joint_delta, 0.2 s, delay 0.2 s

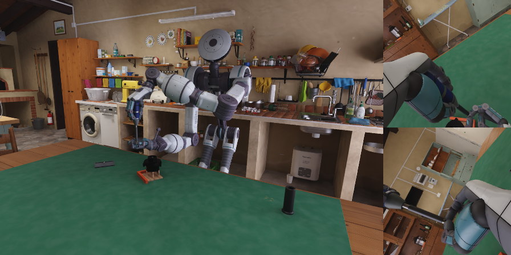R joints 21 -1 -1 105 -35 -6 132, 763 -171 174, 81 56 20, 57 -82 -3, 0, tips 24 50 133, 27 68 135, 9 56 79. L joints 95 8 -66 94 33 -99 68, 762 -174 329, 4 -1 -100, -100 0 -4, 27, tips 21 -34 153, 33 -80 154, 9 -81 154. Torso joints 481. Base. Camera 1669 665 531, -86 -46 -21, -48 88 2

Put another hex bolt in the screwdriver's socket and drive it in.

R500501499501500498500500t501504499i501494496m500500500 L499506502503509516477485t503472491i498512496m500514495 B500500500
